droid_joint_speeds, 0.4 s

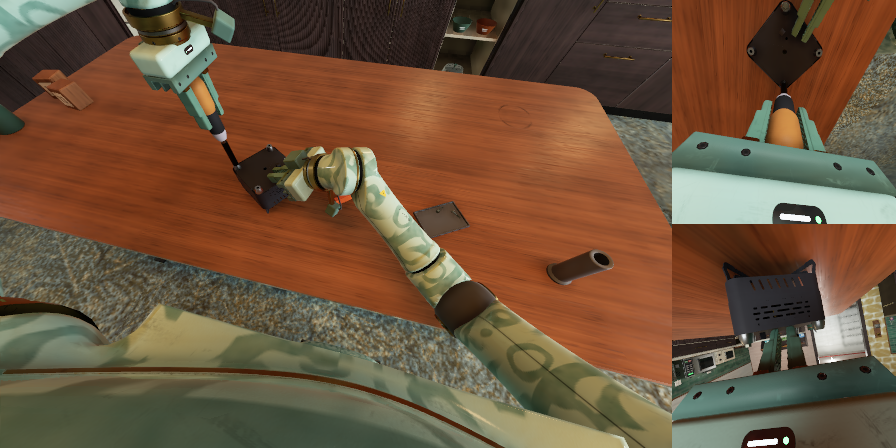R joints 48 -9 -51 87 -155 66 141, 485 232 96, 20 85 -48, -97 23 -1, 10. L joints 109 63 -82 105 141 -128 -2, 494 336 220, 0 0 -100, -100 0 0, 34. Torso joints 225. Base. Head 14 60. Camera 179 15 481, 48 12 -87, 24 -97 0

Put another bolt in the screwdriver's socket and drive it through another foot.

[0.00, 0.00, 0.00, 0.00, 0.00, 0.00, 0.00, 0.91, 0.00, 0.00, 0.00, 0.00, 0.00, 0.00, 0.00, 1.00, 0.000, 0.000, 0.000, 0.000, 0.00, 0.00]
